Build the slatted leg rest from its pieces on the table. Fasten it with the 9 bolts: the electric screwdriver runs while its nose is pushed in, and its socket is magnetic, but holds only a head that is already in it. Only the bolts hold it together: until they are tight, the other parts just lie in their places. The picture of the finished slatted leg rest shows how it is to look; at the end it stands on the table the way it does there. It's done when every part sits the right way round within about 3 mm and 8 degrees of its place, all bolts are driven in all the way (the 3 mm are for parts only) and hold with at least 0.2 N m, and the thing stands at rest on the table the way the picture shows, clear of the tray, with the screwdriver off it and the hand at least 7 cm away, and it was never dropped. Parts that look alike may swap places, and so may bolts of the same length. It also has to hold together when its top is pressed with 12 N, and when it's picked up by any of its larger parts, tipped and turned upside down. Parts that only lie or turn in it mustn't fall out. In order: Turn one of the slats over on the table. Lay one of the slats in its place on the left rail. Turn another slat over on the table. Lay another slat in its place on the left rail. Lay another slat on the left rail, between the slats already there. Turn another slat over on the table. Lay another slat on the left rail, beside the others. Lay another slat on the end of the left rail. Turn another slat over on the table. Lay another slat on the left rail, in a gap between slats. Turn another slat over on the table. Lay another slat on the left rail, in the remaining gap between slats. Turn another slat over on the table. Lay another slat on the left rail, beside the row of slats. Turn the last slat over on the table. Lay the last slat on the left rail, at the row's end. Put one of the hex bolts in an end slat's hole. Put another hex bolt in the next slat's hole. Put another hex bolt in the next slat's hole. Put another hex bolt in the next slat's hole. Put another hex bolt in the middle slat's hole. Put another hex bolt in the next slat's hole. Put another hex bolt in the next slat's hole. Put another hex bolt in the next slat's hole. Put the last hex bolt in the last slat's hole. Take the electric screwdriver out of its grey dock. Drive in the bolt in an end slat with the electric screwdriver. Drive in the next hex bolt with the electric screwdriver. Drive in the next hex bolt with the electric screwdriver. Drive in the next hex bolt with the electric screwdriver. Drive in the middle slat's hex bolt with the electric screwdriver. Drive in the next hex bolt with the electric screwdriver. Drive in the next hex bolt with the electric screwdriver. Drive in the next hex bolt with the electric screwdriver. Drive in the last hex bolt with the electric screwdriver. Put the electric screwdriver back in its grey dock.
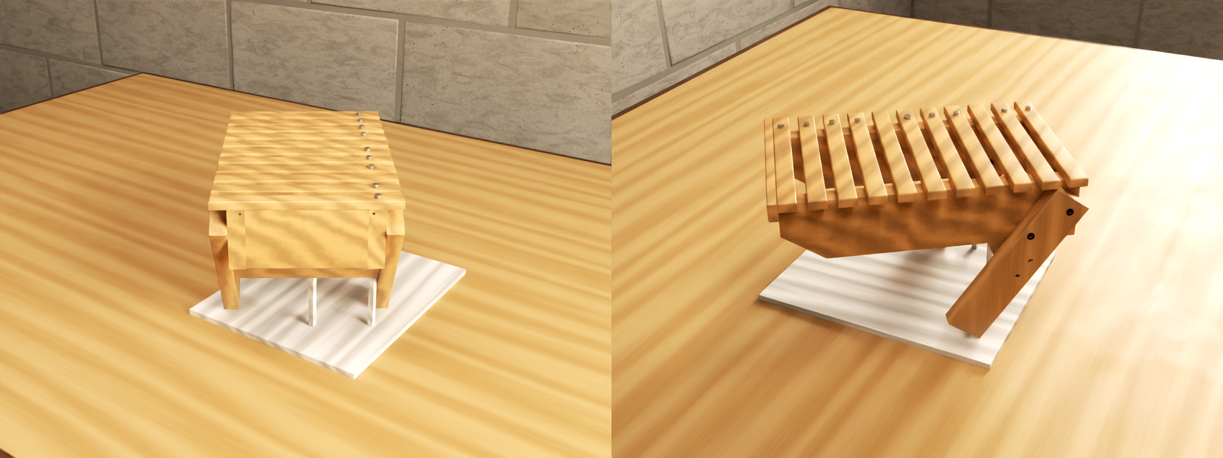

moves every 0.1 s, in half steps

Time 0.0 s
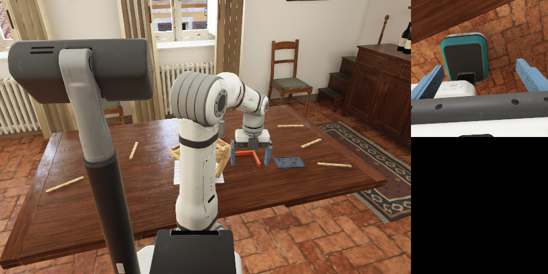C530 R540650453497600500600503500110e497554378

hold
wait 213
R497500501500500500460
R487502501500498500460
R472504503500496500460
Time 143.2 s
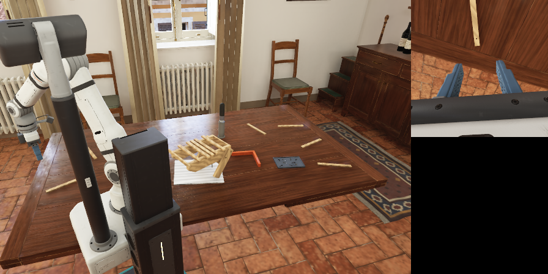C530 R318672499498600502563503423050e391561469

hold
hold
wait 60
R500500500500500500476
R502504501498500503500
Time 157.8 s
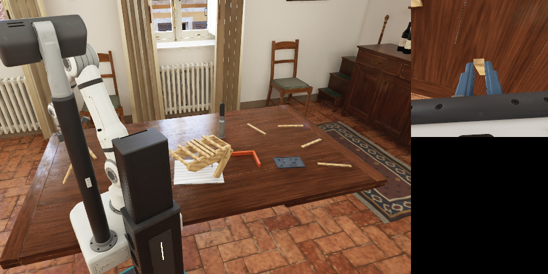C530 R346683523505600508564503423015e396561477

R501482503523502470500
R502484501523500470500
R502486501523500470500
R501490503526500469500
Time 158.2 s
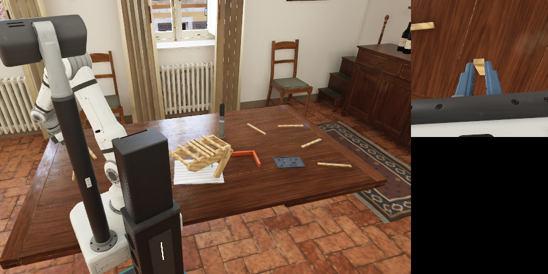C530 R346679523526593524564502423015e390562475

R502496504526500469500
R503498502523500470500
R503502502523500470500
R499506497525500471500
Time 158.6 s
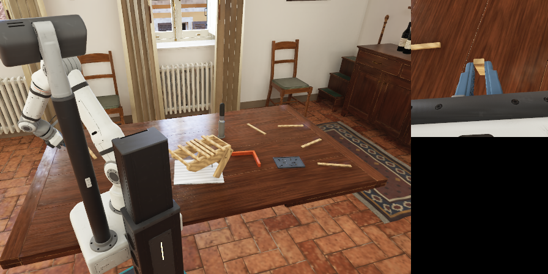C530 R347679524546579540564501424015e380567475

R487512487525500471500
R472518474521500473500
R454526461512500482500
R440532452504500493500
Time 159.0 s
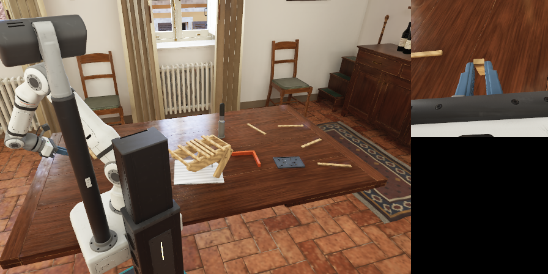C530 R341682519559563550565501424015e365576473

R432538447494500508500
R432544447484500520500
R439544454477500528500
R446542461474500531500
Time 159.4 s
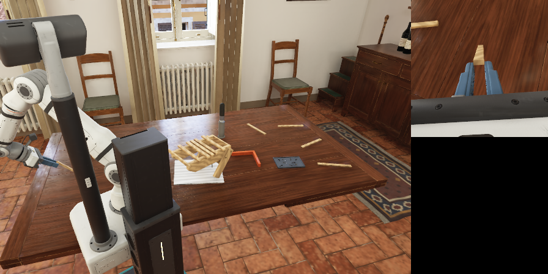C530 R327691508552573545565501424016e359580469

R454542464475500534500
R462544470475500534500
R469546474473500533500
R474548478473500533500
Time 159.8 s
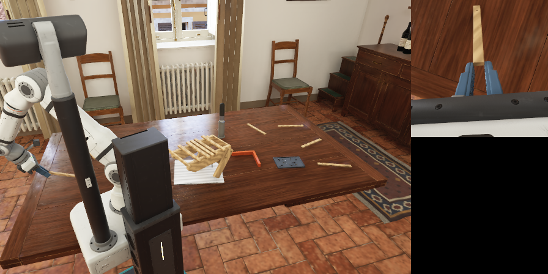C530 R319700502533589530564502423016e360579470

R476552482476500532500
R477554484476500532500
R480558487475500529500
R483556489477500528500
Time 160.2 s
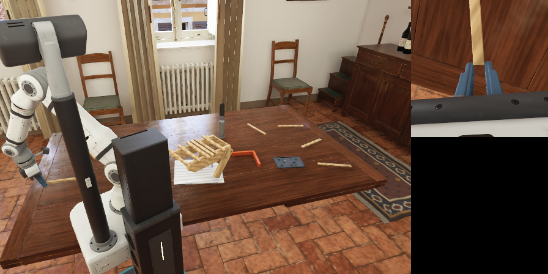C530 R314712498513598513564502423016e360580474

R490548491482500524500
R494534494487500520500
R497522498491500513500
R500514500496500507500
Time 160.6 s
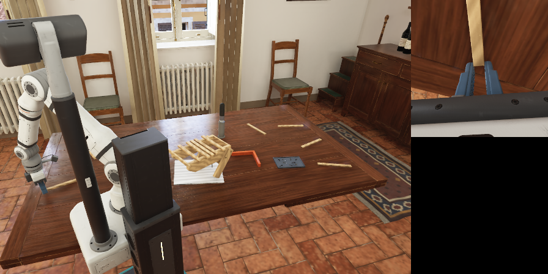C530 R312720496499600503563503423015e359582479

hold
R500500500500500500514
R500498500500500500513
hold
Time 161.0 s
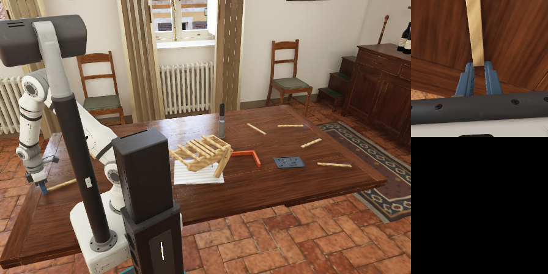C530 R312721496498600502563503423018e359583479

hold
hold
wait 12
R499490497
R503480499
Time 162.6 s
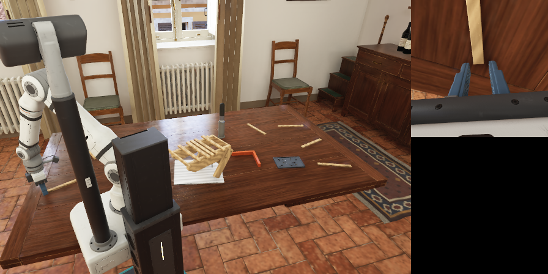C530 R312720496498600502563503423028e359582479

R522478515
R543484536
R561490553
R569494561
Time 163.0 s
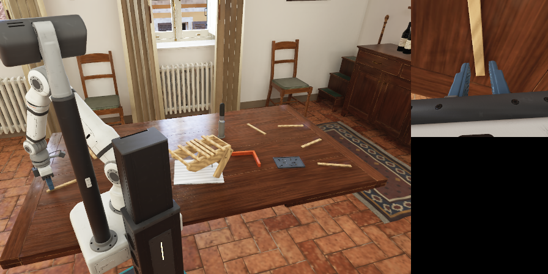C530 R320717503498600502563503423028e365578482

R572500561
R567502558
R555500547
R545500537500500500500
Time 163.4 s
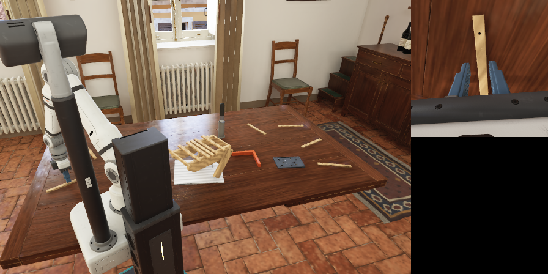C530 R333717515498600502563503423028e372576489

R533500522
R523500513
hold
R503498502
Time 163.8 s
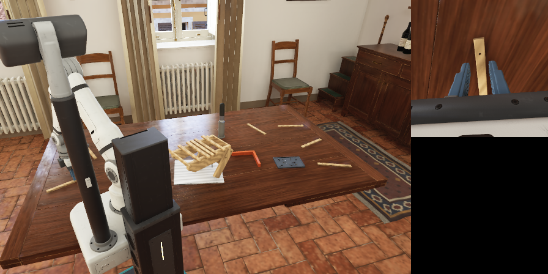C530 R339717518498600502563503423028e375575492

hold
R500500500
hold
hold
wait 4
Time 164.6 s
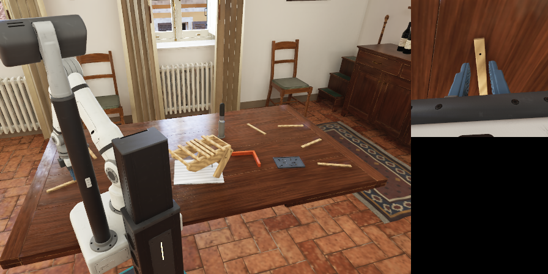C530 R339717518498600502563503423028e375575492

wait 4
R500504500
R503512499
R503518499
R503518499500502500500
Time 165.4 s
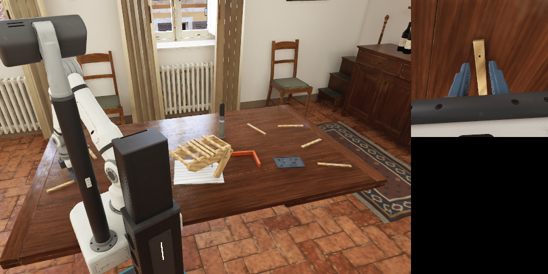C530 R339719518498600502563503423028e374576493

R503512499
R501506498
R500504500
R500502500
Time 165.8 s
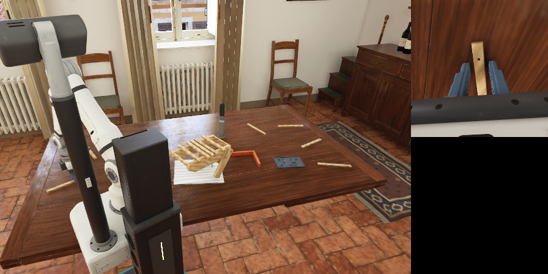C530 R339721518498600502563503422028e373578493

R503500499
R503500499500500500483
hold
hold
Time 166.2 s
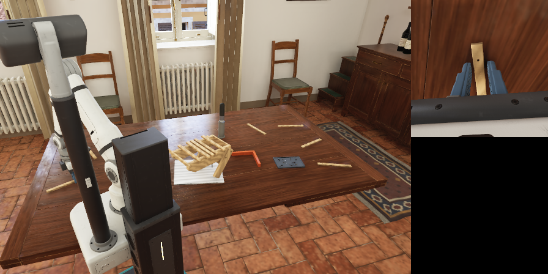C530 R340721518498600502563503422019e373578494

hold
hold
hold
R500498500500500500496
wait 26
R500494500
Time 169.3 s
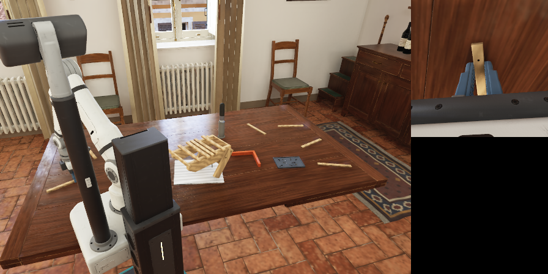C530 R340721518498600502563503422015e373578494

R502482501
R508466506500498500500
R520446516500492500500
R536432529500488500500
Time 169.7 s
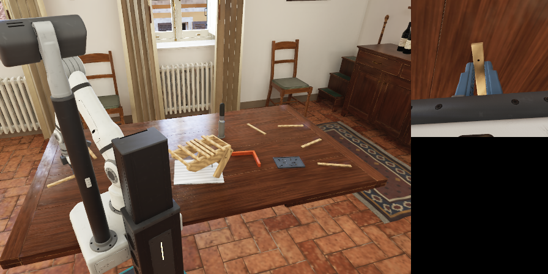C530 R342712521497600502566503425015e378573491

R550424544501484498500
R559424552501480498500
R558424554499478497500
R555426551499480497500
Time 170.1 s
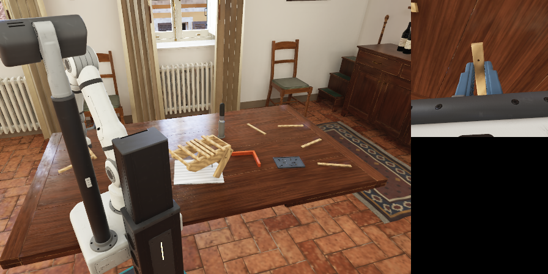C530 R354696531498600502576503435015e393565488

R552428552501480498500
R556430553501478498500
R563434553501478498500
R569440551501476498500
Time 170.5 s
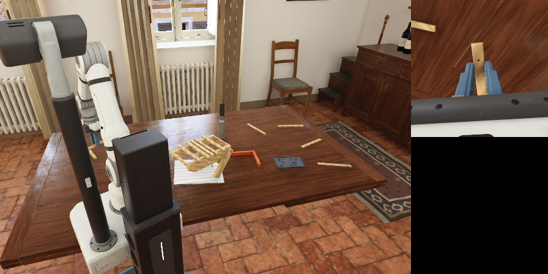C530 R366682542498600502585503448015e405560484

R575446553501476498500
R582454550501474498500
R586458544501474498500
R591462540501474498500
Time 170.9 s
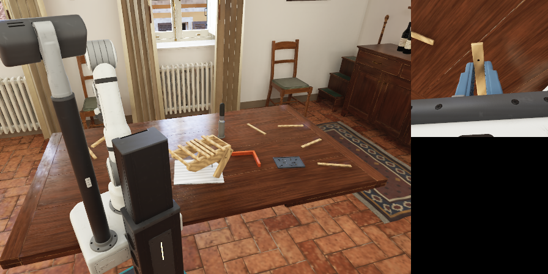C530 R384672552497600502594503465015e413558482

R595468538501472498500
R600476534501472498500
R605482530503472499500
R606488526503472499500
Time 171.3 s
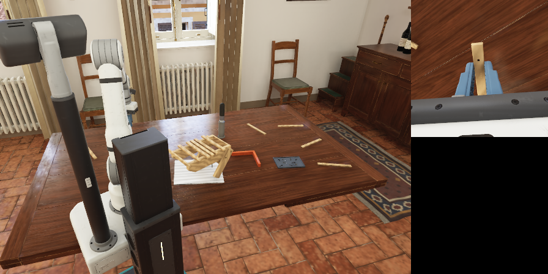C530 R405667559496600503599504485015e420557480

R605494523501472498500
R607498520502472497500
R613502516502472497500
R614502510501472498500
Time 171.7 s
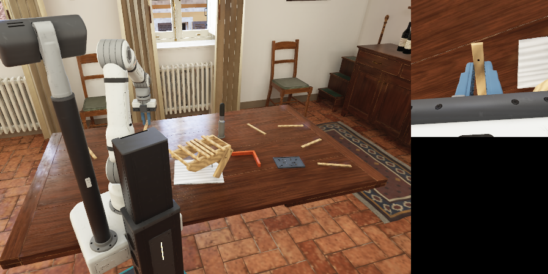C530 R428666563496600503600503506015e425557481

R611502503501472498500
R609502496501472498500
R608500491501472498500
R605502487501474498500
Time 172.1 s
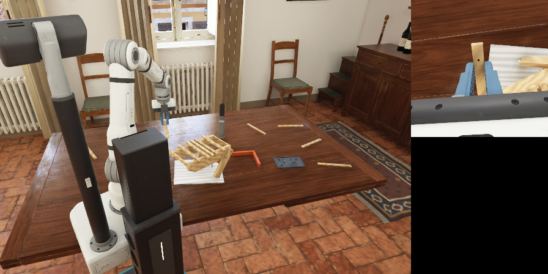C530 R451666562496600504596503526015e431558482

R602504482501474498500
R600506473501472498500
R603506466500472500500
R603506461500474500500
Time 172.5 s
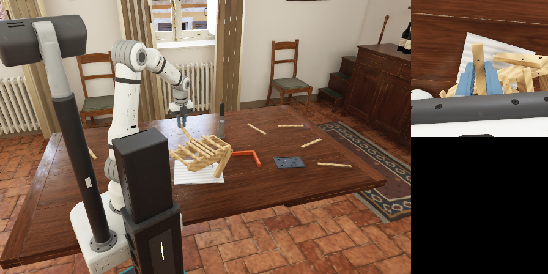C530 R473667556494600503589504545015e438558482

R602506460501474498500
R597508460501474498500
R591510462500476500500
R575520471500480500500
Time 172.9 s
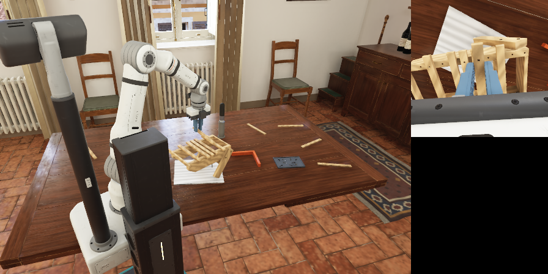C530 R492669547493600503579503561015e445560482

R546538483498488499500
R521542495499494497500
R506534502
R502520501500500500500
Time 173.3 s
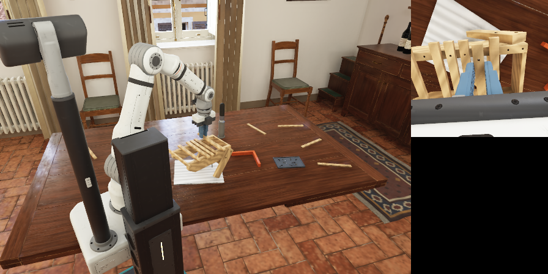C530 R497676546494600503577503564015e451562486

R500510500
hold
hold
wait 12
R500504500
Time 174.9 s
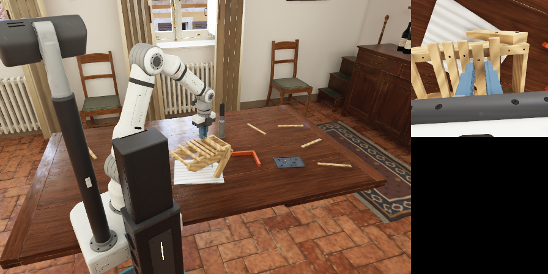C530 R497677546494600503577503564015e451562486

R498512499
R498516499
R500512500
R502508501
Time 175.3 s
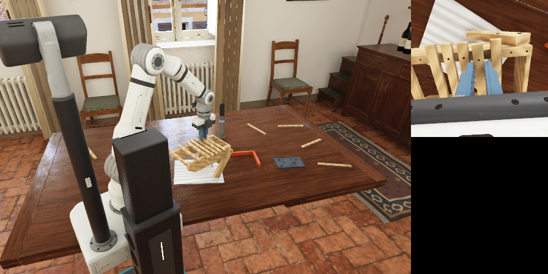C530 R497680546494600503577503564015e452563487

hold
R501504503
hold
hold
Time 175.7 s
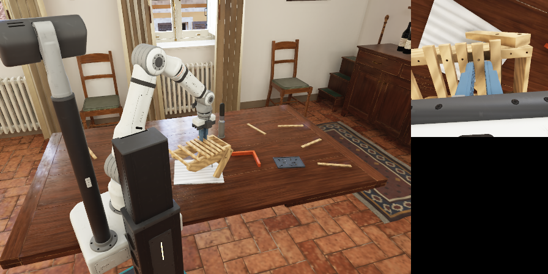C530 R497680546494600503577503564015e452563488

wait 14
R501500498500500500515
R501500498500500500505
hold
hold
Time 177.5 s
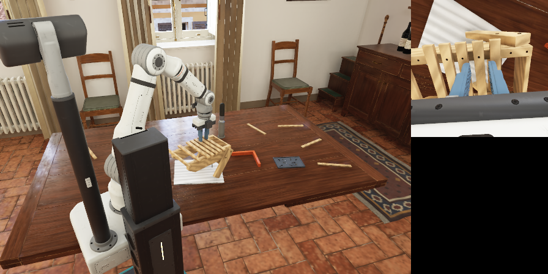C530 R497680546494600503577503564022e452563488

hold
hold
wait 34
R499494502
R501480503
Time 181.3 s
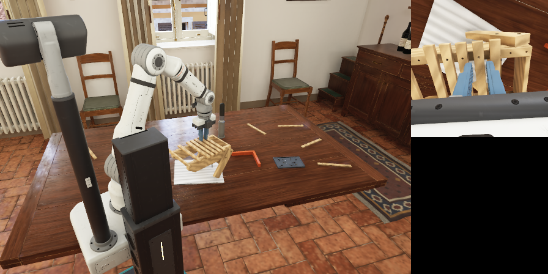C530 R497679546494600503577503564020e452563488

R487470505500500500530
R457470507
R424478512
R403488514
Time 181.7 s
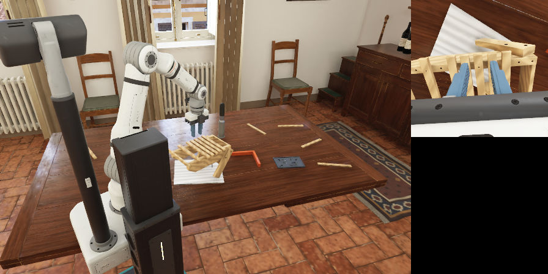C530 R486674548494600503577503564036e446561484

R394496518498500499500
R391498518
R389498517
R389498517500500500500
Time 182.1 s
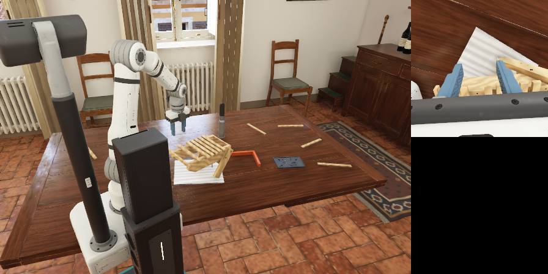C530 R463674552495600502577503564050e437558482

R391498515
R389498514
R387498513499500502500
R386500519
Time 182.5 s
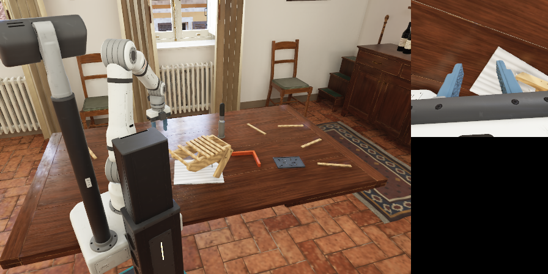C530 R439673555496600501577502564050e430557480

R388502523
R391502525500500500500
R393498522
R394494520499500502500
